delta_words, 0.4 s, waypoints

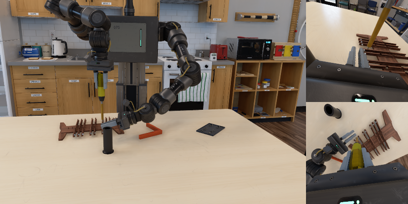R -231 251 1150, 1 100 0, -98 0 22, 29. L -219 434 1123, -95 29 -10, -10 3 99, 10. Base. Camera 503, 1 27 96, 100 -2 0

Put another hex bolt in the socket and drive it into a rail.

R left 5 down 15 away 70 tipaway 0 close 29 L left 34 down 7 away 24 tipnear 1 cw 19 tipright 11 close 10 B500500500
